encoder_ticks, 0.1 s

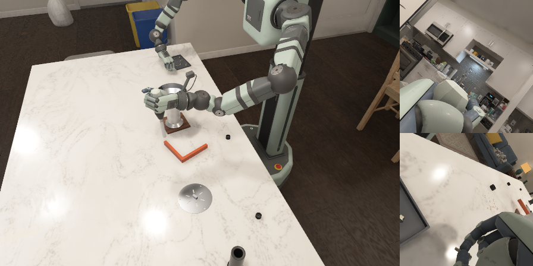R joints 90 27 -2 60 -49 -49 -106, 461 -286 775, 4 6 -100, -34 94 4, 0, tips 15 35 90, 16 46 92, 6 38 53, -9 36 47. L joints 71 55 75 84 -50 25 -18, 678 305 1082, 78 -60 15, -58 -80 -17, 0, tips 29 -49 89, 17 -31 66, 4 -29 63, -7 -25 60. Torso joints 767. Base. Camera 732 1052 1613, -23 -68 -70, -95 32 -1
3069,2359,2021,2725,1491,1493,839,0,15,35,90,16,46,92,6,38,53,-9,36,47,2852,2676,2897,3000,1476,2329,1849,0,29,-49,89,17,-31,66,4,-29,63,-7,-25,60,767,0,0,2048

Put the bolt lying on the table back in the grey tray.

3056,2381,1998,2695,1456,1438,792,0,17,45,84,18,35,84,6,38,53,-9,36,47,2855,2678,2896,3004,1481,2331,1847,0,28,-60,83,16,-37,43,5,-35,40,-8,-34,37,767,0,0,2048
